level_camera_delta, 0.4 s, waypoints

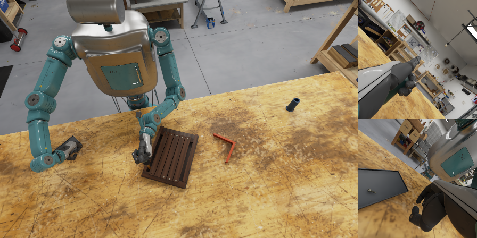R -568 923 385, 8 99 8, 23 -9 97, 3, tips 18 34 107, 18 60 108, 6 44 74. L -208 662 233, -72 -4 -69, -70 2 72, 0, tips 65 -95 80, 22 -32 66, 5 -29 64. Base. Camera 961, -2 84 54, 100 3 0

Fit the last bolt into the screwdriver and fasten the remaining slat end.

R426513499490454520501t500500500i500500500m500500500 L529520488499489499500t500499500i500497496m500495494 B500500500
